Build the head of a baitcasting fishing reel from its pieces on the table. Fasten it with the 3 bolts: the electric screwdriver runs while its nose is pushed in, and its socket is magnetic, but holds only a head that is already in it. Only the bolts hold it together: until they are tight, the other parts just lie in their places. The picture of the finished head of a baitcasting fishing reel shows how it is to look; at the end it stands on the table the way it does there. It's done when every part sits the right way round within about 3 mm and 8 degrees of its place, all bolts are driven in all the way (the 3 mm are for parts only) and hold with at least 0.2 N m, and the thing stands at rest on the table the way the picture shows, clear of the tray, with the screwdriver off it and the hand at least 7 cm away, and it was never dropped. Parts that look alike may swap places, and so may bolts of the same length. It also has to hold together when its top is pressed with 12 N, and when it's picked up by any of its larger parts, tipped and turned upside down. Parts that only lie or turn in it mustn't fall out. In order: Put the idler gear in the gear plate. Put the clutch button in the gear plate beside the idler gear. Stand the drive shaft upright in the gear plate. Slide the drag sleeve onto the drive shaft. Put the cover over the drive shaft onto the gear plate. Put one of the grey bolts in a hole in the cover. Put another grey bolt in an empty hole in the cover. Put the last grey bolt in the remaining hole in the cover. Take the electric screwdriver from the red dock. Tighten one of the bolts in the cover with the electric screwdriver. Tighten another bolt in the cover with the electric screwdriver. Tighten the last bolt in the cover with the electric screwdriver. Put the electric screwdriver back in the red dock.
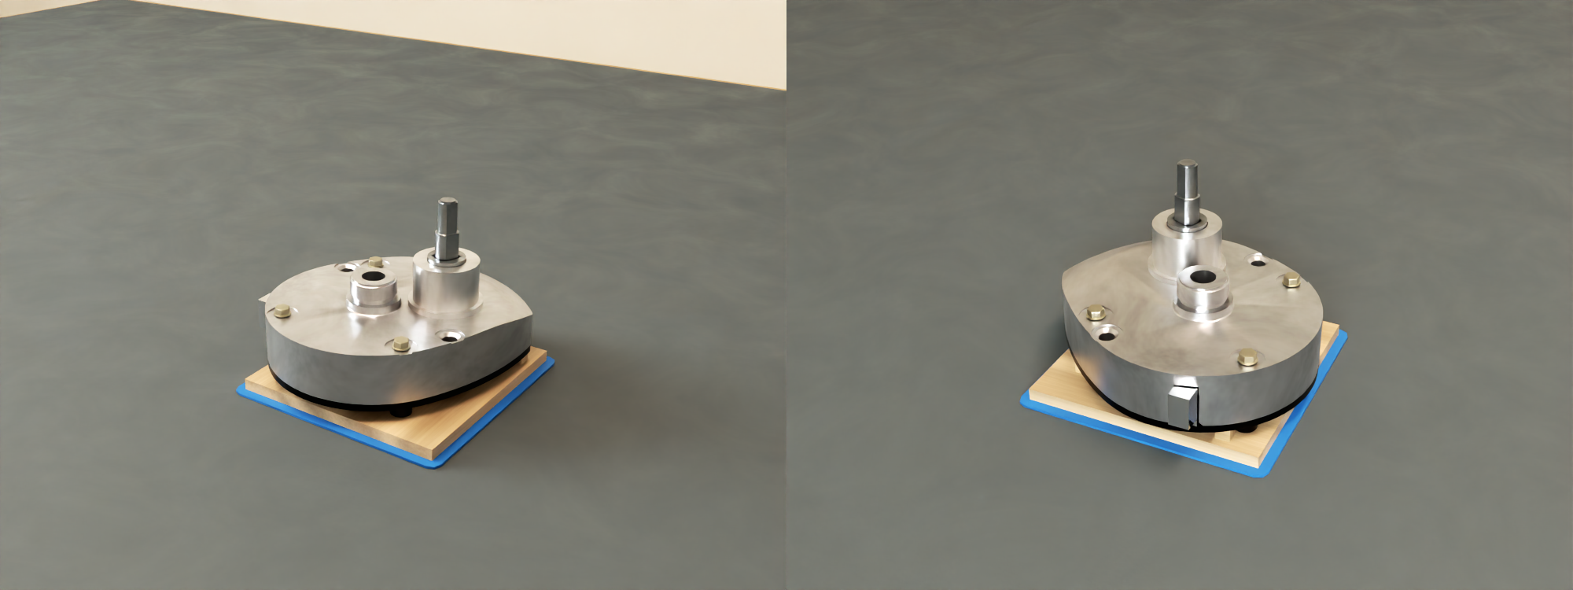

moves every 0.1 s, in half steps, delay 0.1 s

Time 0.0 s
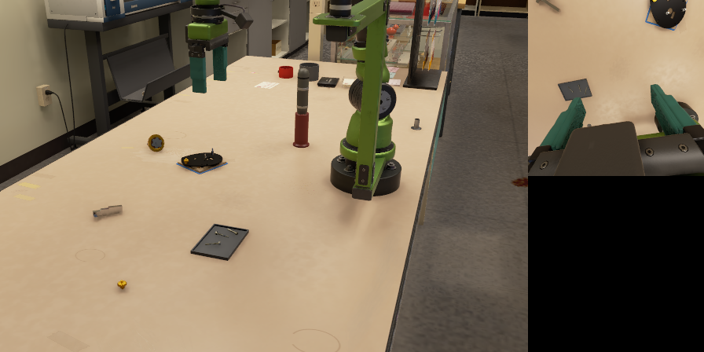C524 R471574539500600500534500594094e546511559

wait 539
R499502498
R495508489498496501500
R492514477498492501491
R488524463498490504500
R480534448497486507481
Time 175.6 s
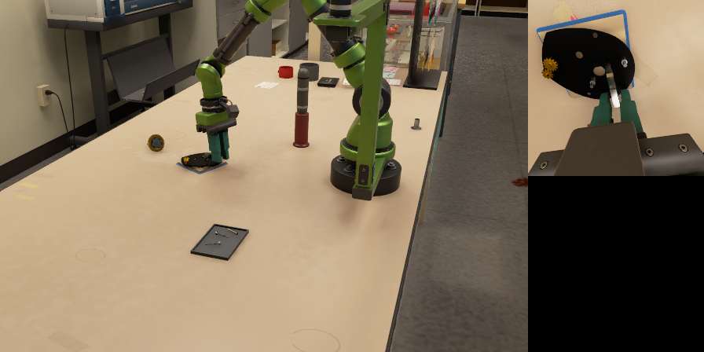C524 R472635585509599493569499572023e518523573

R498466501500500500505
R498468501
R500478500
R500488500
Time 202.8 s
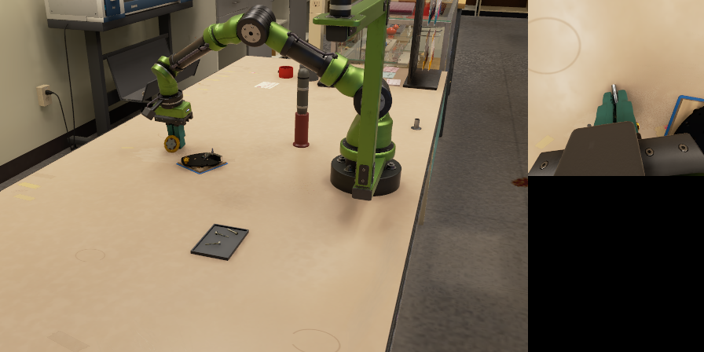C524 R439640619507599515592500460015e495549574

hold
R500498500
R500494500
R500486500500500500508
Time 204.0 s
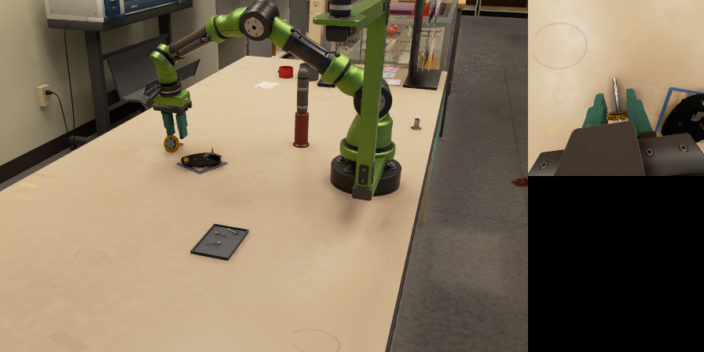C524 R439631618507599515592500460030e497545574

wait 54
R500498500498500501500
R500490500493500504500
R501482502487502506500
R502476503478502510500
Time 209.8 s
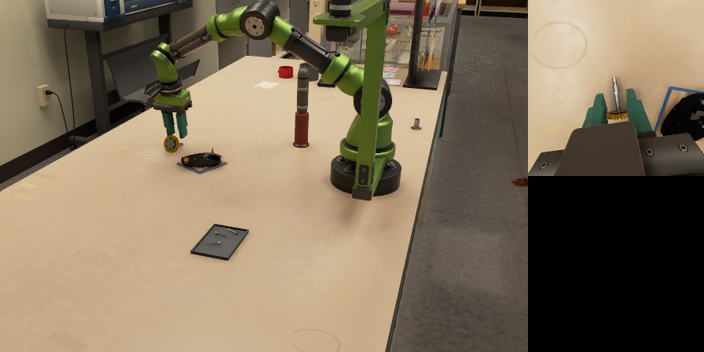C524 R439631618506599513592500460030e498544574

R502472503468502514504
R502476503459502517500
R499484503452502522500
R499500503449502524500
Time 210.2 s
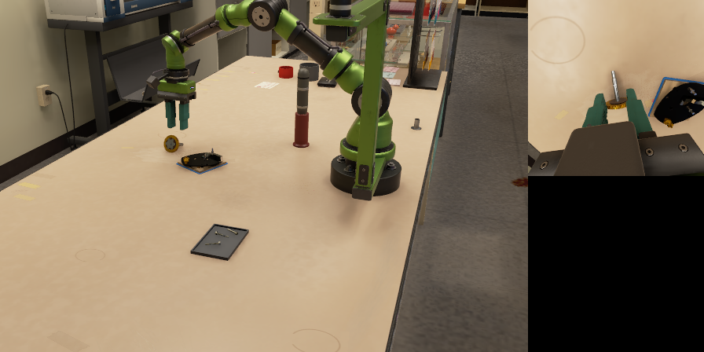C524 R440625619496599490591500458031e502541584

R500514500447502525500
R498522497445502526500
R497522495447500525500
R498520494455500520500
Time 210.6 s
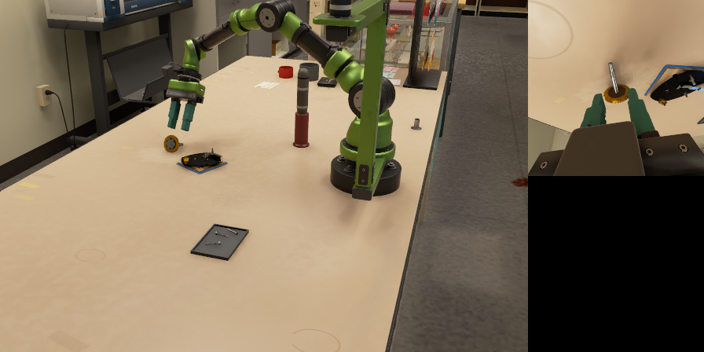C524 R439628619478585452590500457034e507547601

R499516496465502516500
R499512498476500511500
R499506498486500507500
hold
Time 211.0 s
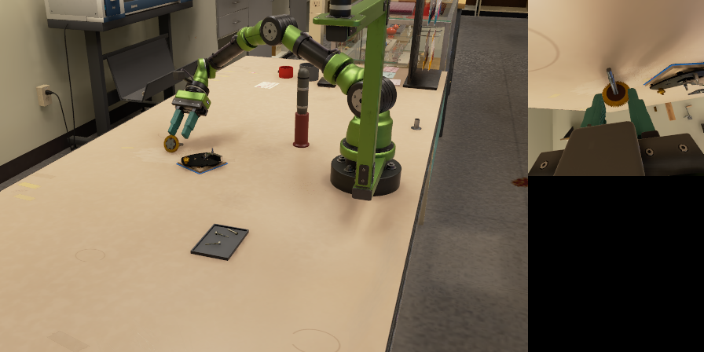C524 R439631618468565431590499457034e509558612

hold
hold
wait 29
R500502500
R499504498
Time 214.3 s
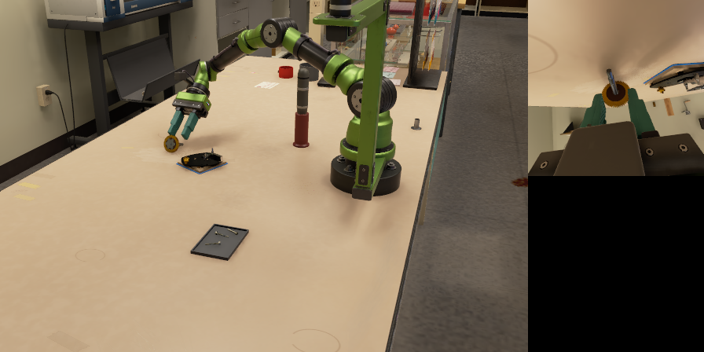C524 R439631618467563430590499457034e509559613

R499506498500500500496
R498508497
R498508497500500500492
R498510497
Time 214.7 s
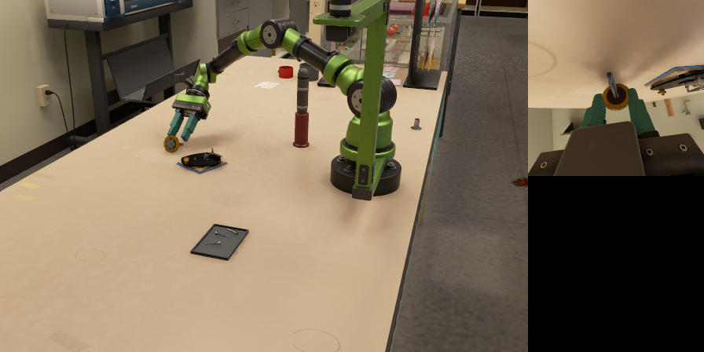C524 R439633617467563430590499457034e509559613

R498510497
R497510495500500500496
R497510495
R497512495
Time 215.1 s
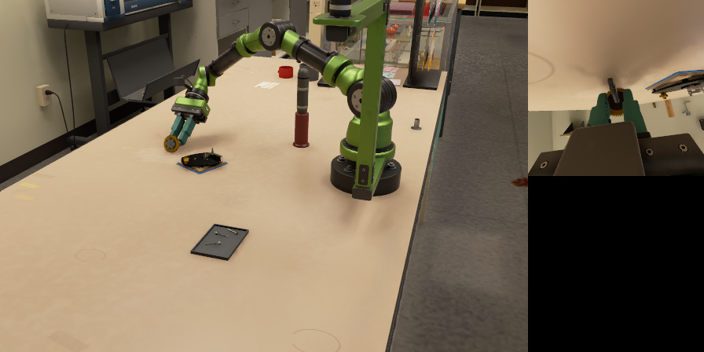C524 R438635616467563430590499457022e508561613

R497512495
R499508496
R499504498
R500502500
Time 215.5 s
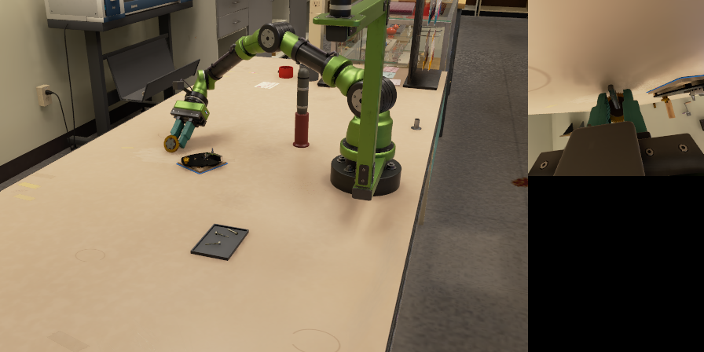C524 R438637615467563430590499457022e508562613

hold
hold
R500500500500500500492
hold
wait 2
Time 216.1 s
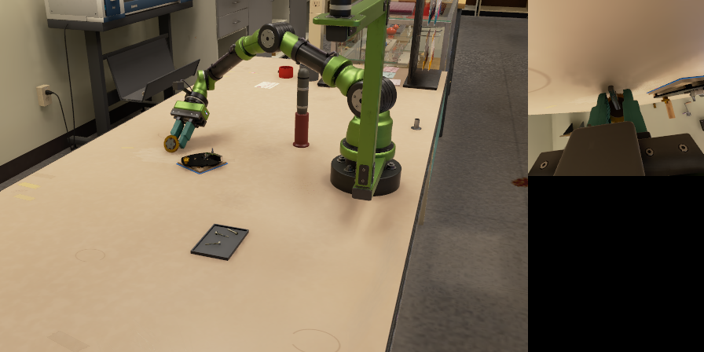C524 R438637615467563430590499457022e508562613

R500500500500500500494
hold
R500500500500500500497
hold
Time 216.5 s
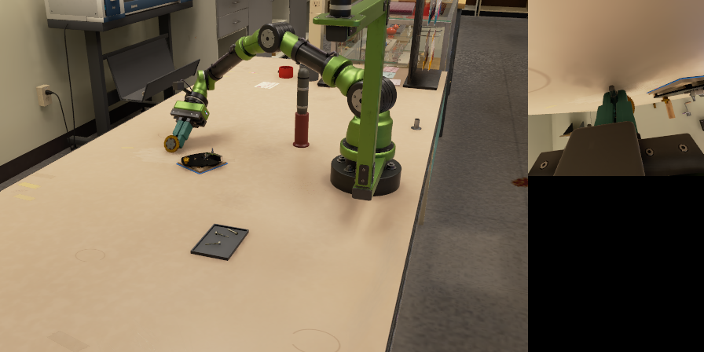C524 R438637615467563430590499457008e508562613

R500498500
R500494500
R500484500
R500474500
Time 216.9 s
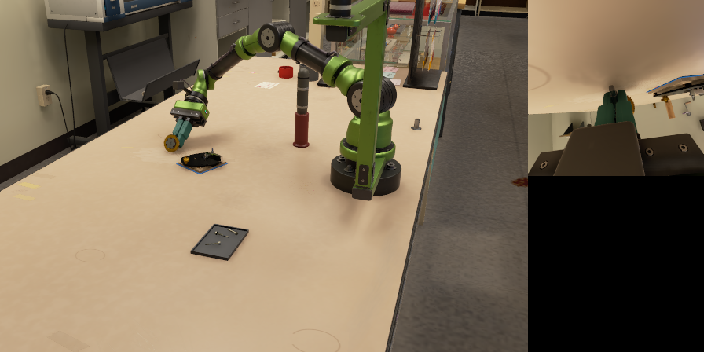C524 R438637615467563430590499457007e508561612

R500468500
R500470500
R500480500
hold
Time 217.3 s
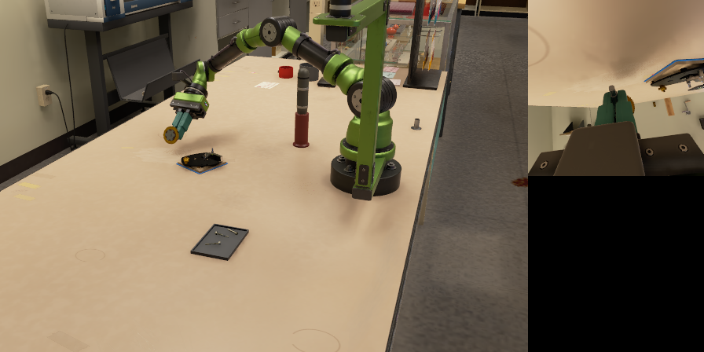C524 R438631615467563430590499457007e509558611

hold
hold
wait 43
R501496502503500501500
R502492503508500497500
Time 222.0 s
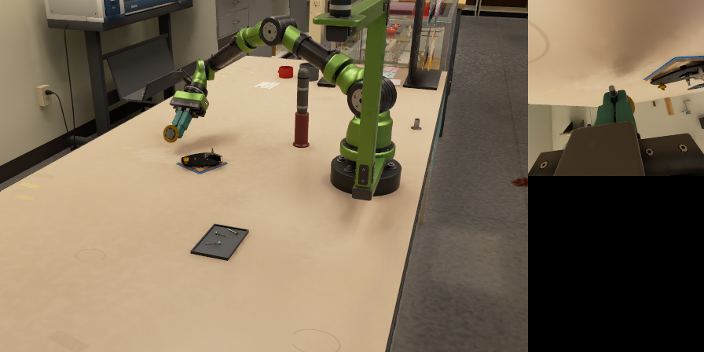C524 R438630615467563430590499457007e509557611

R505486504514500493500
R510482508526500488500
R516480513537500480500
R521478517548500475500
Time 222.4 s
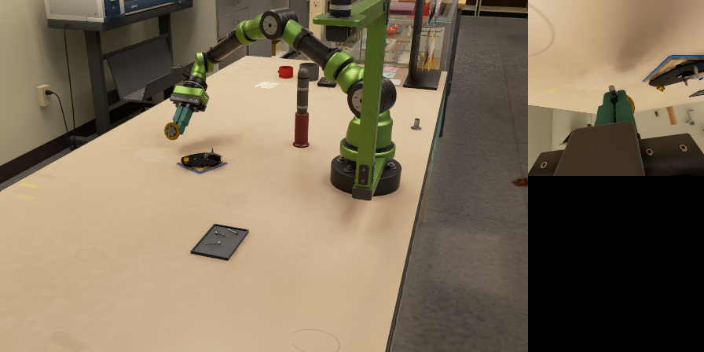C524 R439627617471573438590500457007e509551607

R524478522555498474500
R528480525558498472500
R530486528560500471500
R531490530561500472500
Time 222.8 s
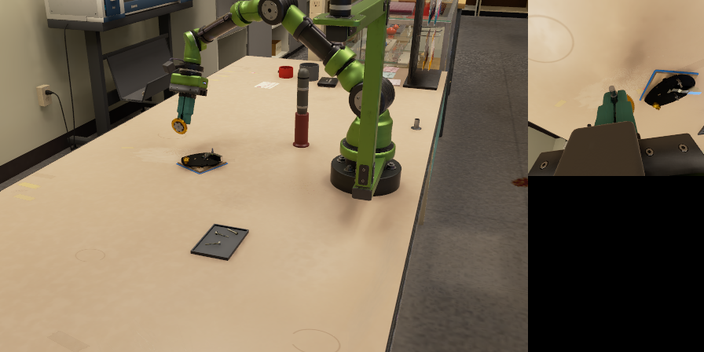C524 R444623621488595473590499457007e508539592

R533496529561498472500
R533500529560498471500
R531504530560500471500
R530510528560500471500
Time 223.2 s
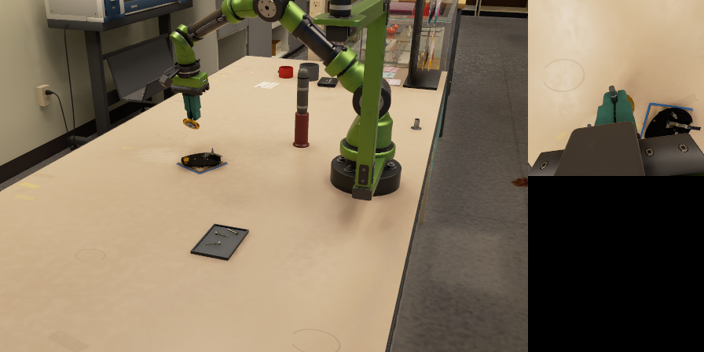C524 R450621627506599512591500457007e504536575

R528512525560500471500
R526516521560500471500
R522520519556498473500
R517524515548498478500
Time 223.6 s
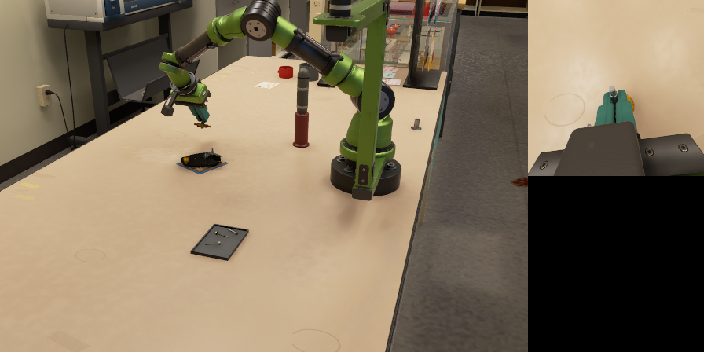C524 R457623633526580554590499457007e497544559

R512526511537500483500
R507526507524500489500
R505524504513500494500
R503518501505500497500
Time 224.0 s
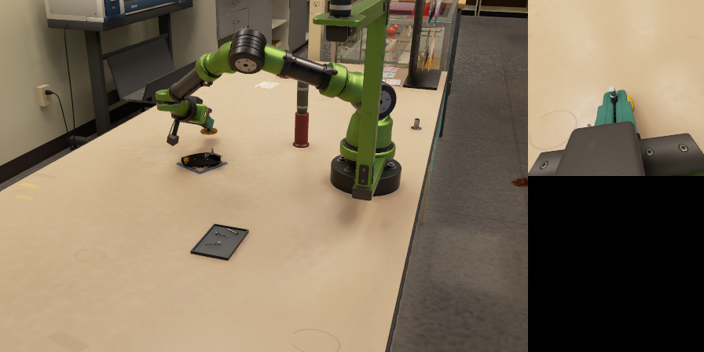C524 R460629636536552577591500458007e490559549

R502510499
R500504500
R500502500
hold
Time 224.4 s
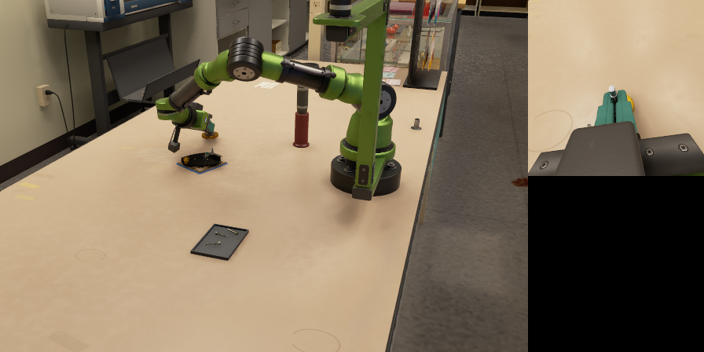C524 R460632636537550578591499458007e490562548

R500500500
hold
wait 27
R500502500498500501500
R500504500497500502500
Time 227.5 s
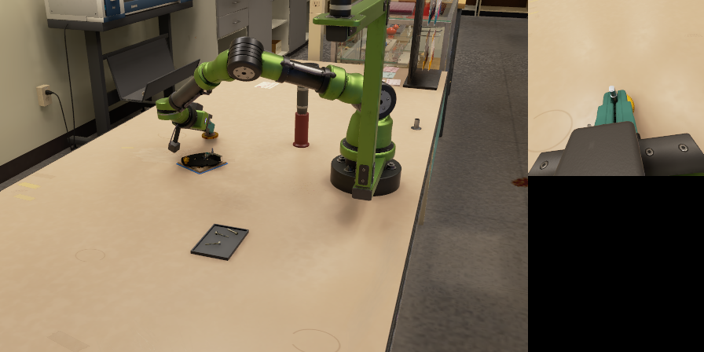C524 R460632636537550578591499458007e489562548

R500506500497500502500
R500506500497500502515
hold
hold
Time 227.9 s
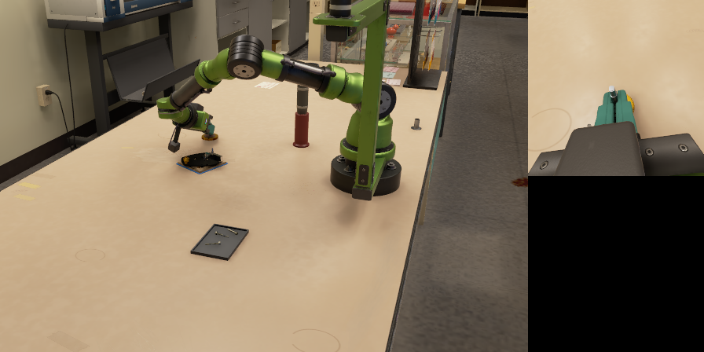C524 R460633636536553577591500458007e490561549

hold
hold
hold
hold
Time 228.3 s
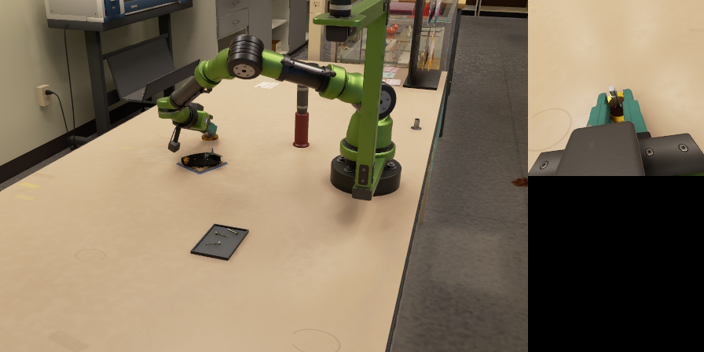C524 R460633636536553577591500458022e490561549

R501496497
R498490494500500500508
R495480489
R493472486
R494472487
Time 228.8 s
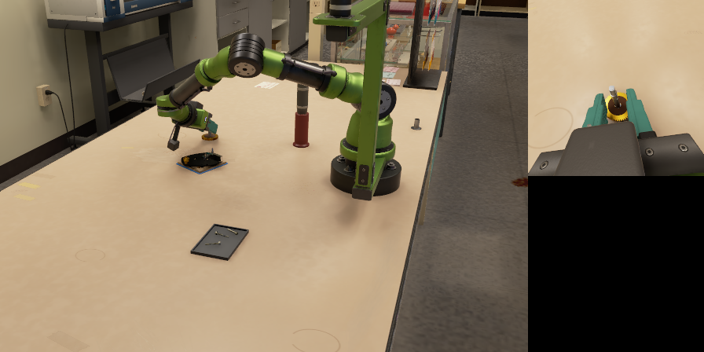C524 R460631634536553577591500458030e490560548

R495480492
R497490495
R499496498
hold
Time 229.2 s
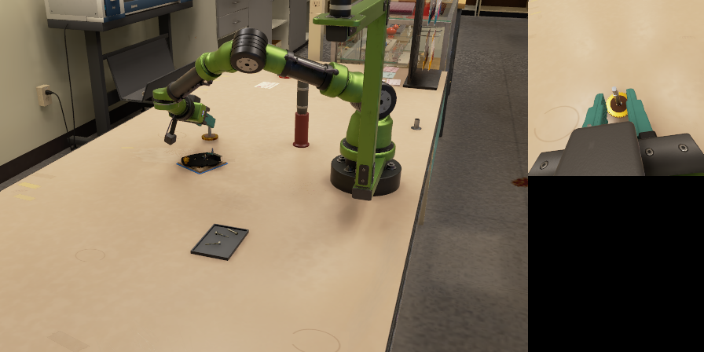C524 R459626632536553577591500458030e492557547

hold
hold
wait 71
R500498500497500499500
R500490500494500502500
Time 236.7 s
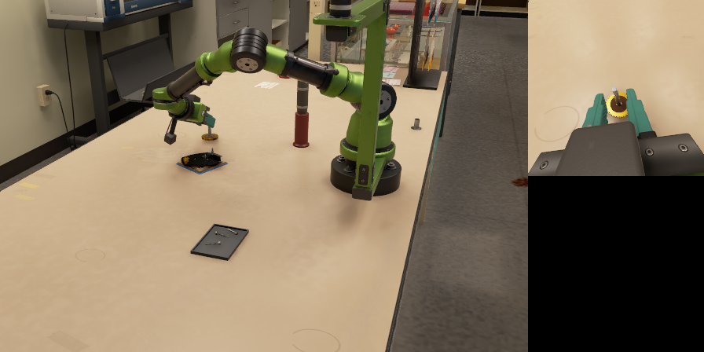C524 R459626632536553577591500458030e492557547

R500480500487500506500
R500468500477500513500
R500458500466500517500
R500456500458502520500
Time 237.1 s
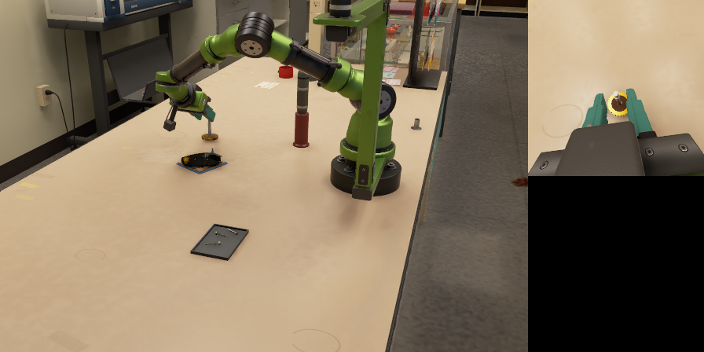C524 R459621632532565569591500458030e495550551

R501460502452502522500
R502470503449500524500
R502482503447500525504
R503502508447502525500
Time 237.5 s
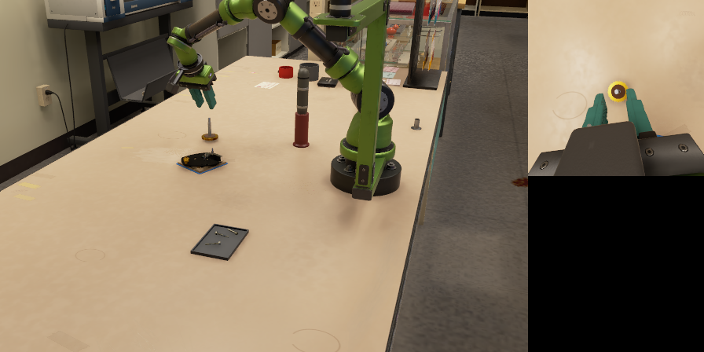C524 R459613633521588544590500457030e505534564

R504522509450502523500
R504538509460502519500
R503546508469502515503
R502544503482500509496
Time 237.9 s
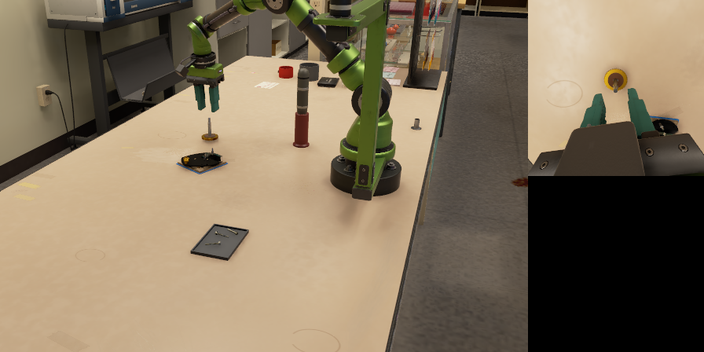C524 R460619635504600506590499456034e510532580

R501536502492500505492
R500530500
R500528500500500500496
R500524500
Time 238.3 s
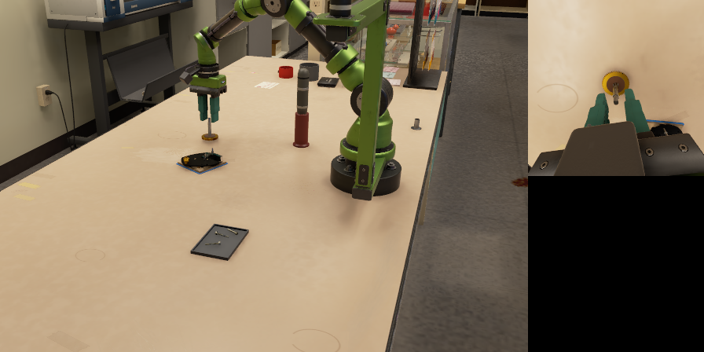C524 R460626635500600500590500456022e509534586

R501522502
R501522502
R500518500
R500512500
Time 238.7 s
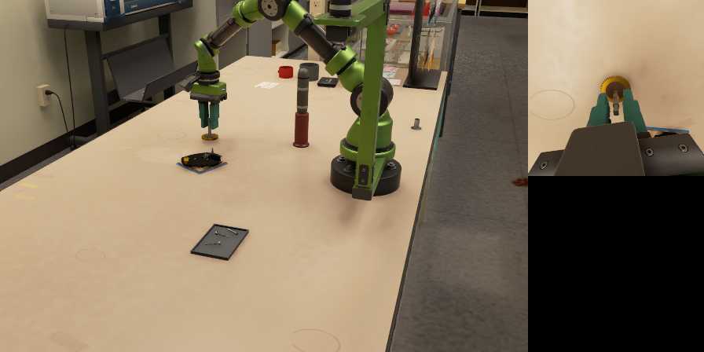C524 R460631635500600500590500456022e508536587

R500506500
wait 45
R500500500500500500492
hold
hold
hold
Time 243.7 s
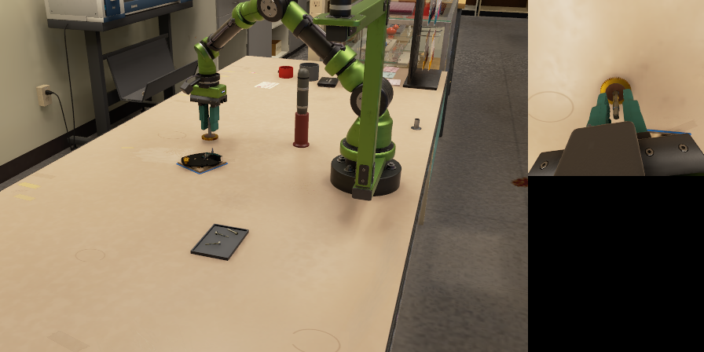C524 R460633635500600500590500456022e507537587

hold
R500500500500500500494
hold
R500500500500500500497
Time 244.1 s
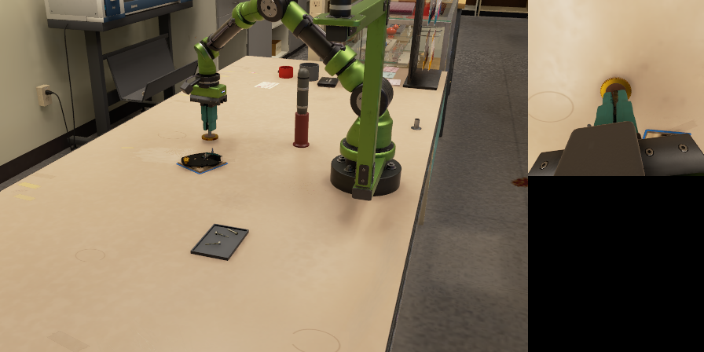C524 R460633635500600500590500456008e507537587

hold
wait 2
R500496500
R500492500
R500480500
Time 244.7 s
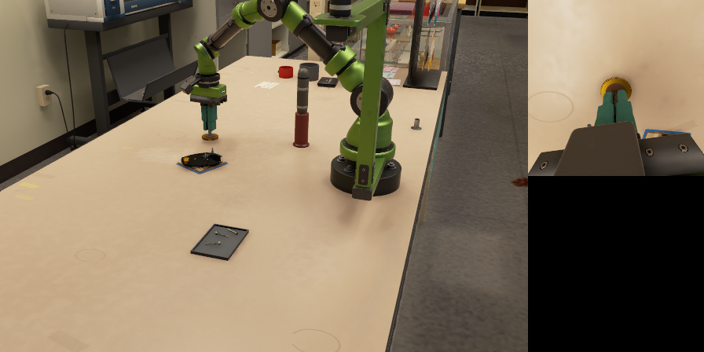C524 R460632635500600500590500456007e507537587

R498470501
R498470501
R500476500
R500484500
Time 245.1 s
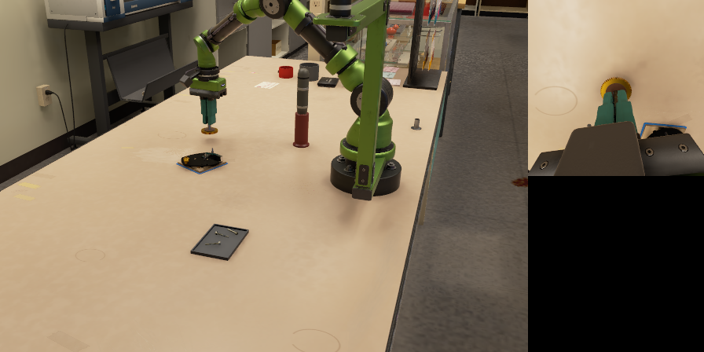C524 R460627635500600500590500456007e509535586

hold
hold
hold
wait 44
R499496496500496500500
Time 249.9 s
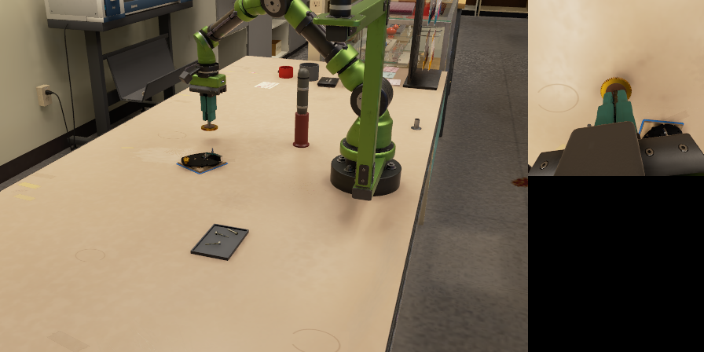C524 R460625635500600500590500456007e509534586

R500490493500488500500
R498482487500478500500
R497478481500468500500
R496474472500456500500
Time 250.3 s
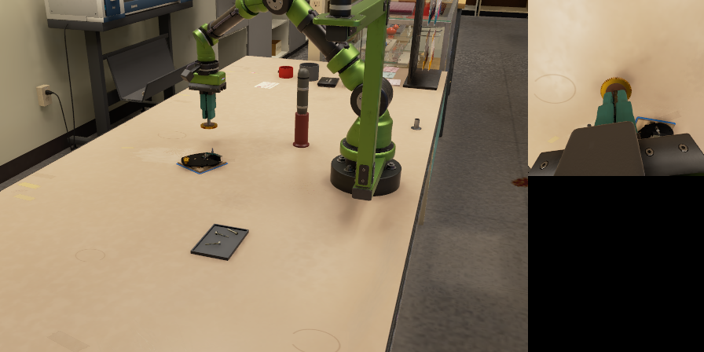C524 R460623633500600500595500467007e510533585

R494472466500444500500
R493474464500440500500
R495480463499438498500
R494484461499436498500
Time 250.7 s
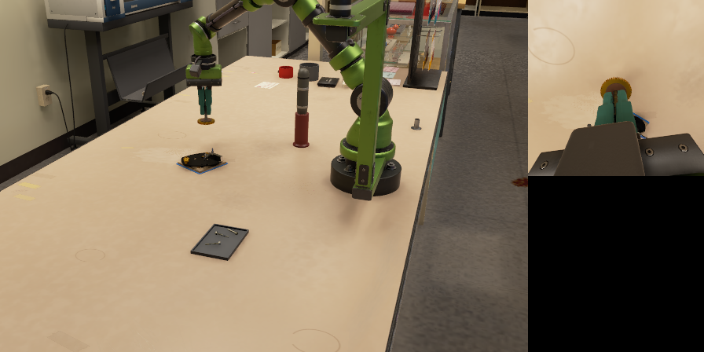C524 R459617626500600500600500509007e514528582

R495488460500436500500
R495494460498436501500
R495496460498436501500
R495498460500436500500
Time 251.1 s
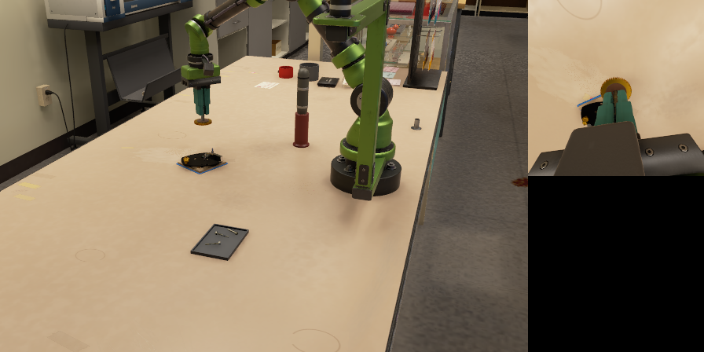C524 R457615617500600500583500556007e517525581

R493498459500436500500
R494502461500436500500
R495504460500438500500
R495506460500438500500
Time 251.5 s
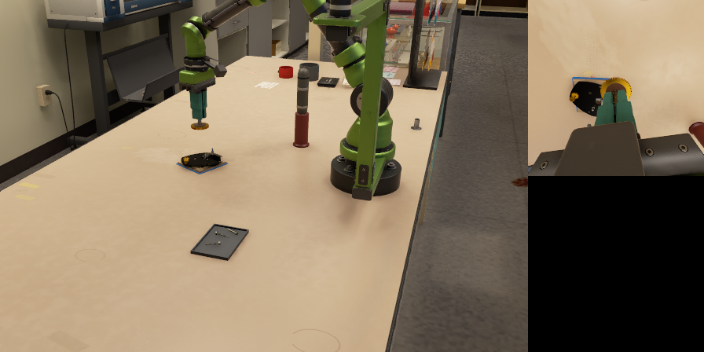C524 R456615608500600500546500589007e519524579

R493508459498436501500
R495512460498436501500
R495514460501438502500
R496520464501446502500
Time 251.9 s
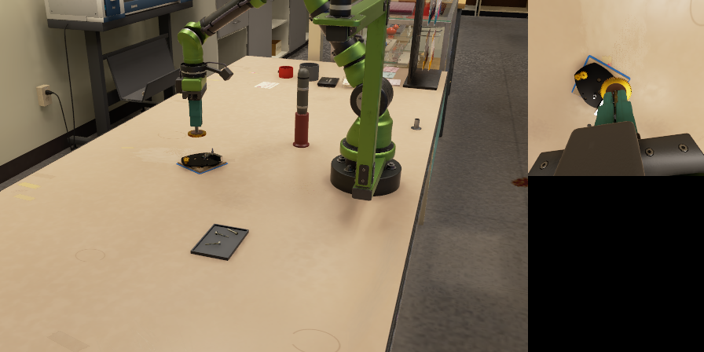C524 R455618599500600500499500600007e520523579

R496526472500454500500
R497528481500466500500
R497528485500478500500
R499524491500488500500
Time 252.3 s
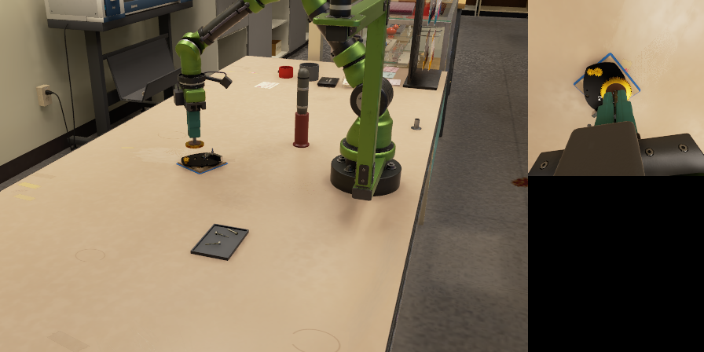C524 R454623593499600500468499595007e519524579

R501516497
R500508500
hold
hold
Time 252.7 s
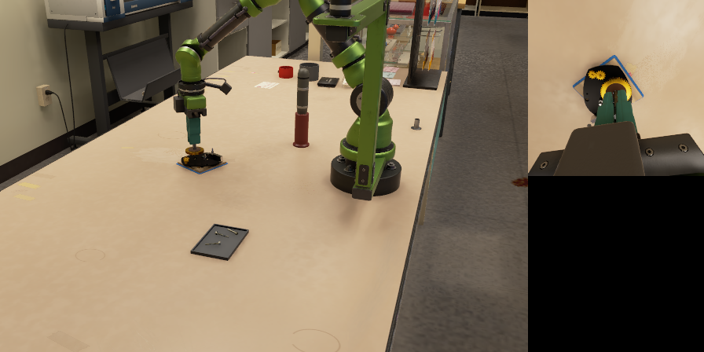C524 R454627592499600500464499593007e517525579

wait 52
R500502500
R500506500
R500508500502500499500
R500508500
